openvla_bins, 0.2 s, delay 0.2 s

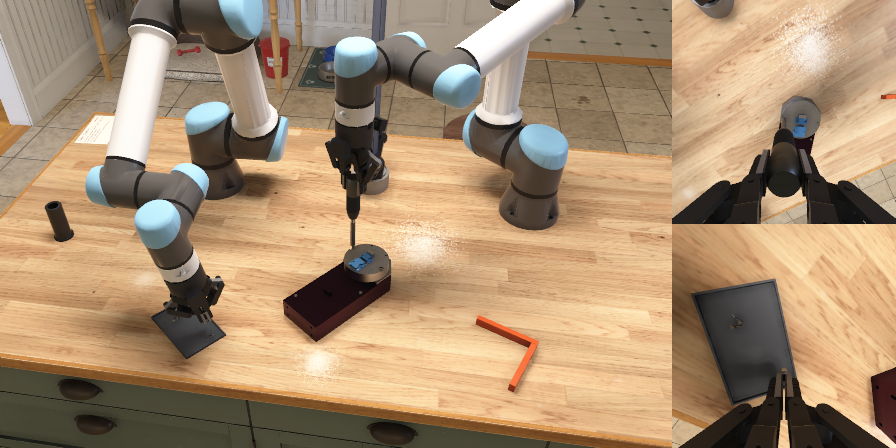R -272 182 1295, 14 67 73, 87 -44 24, 2. L 37 -89 1303, 1 77 64, 77 40 -49, 30. Camera 1025, -1 -77 -64

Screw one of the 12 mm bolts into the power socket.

148 110 138 174 174 140 0 128 131 131 128 128 128 0
